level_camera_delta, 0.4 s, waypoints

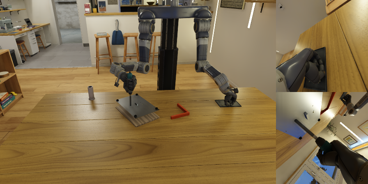R -61 475 987, -6 11 -99, 98 22 -3, 0, tips 35 63 103, 20 37 69, 5 36 69, -9 32 65, -21 30 64. L 620 679 1132, -3 100 -2, -91 -3 -41, 0, tips 17 -40 106, 19 -53 107, 7 -43 73, -10 -40 66, -21 -39 59. Base. Camera 677, -1 44 90, 100 2 0

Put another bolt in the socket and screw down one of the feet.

R500501501501500501500t499502499i501507488m500506487r499510483l499511484 L500498500500500500500t501497498i501502498m500500495r500500496l501500497 B500500500
